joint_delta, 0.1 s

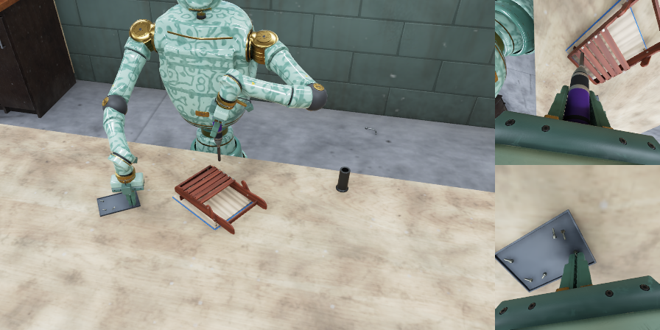R joints 59 14 -53 58 80 -107 48, 573 -154 15, -1 0 -100, -32 95 0, 2. L joints 80 49 -65 127 123 -105 23, 393 127 256, 3 -34 -94, 100 8 1, 32. Torso joints 314. Base. Camera 1659 533 1214, -74 -17 -65, -22 98 0

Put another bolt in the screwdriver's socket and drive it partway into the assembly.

R499500500500500500500498 L501500500500502499501469 B500500500
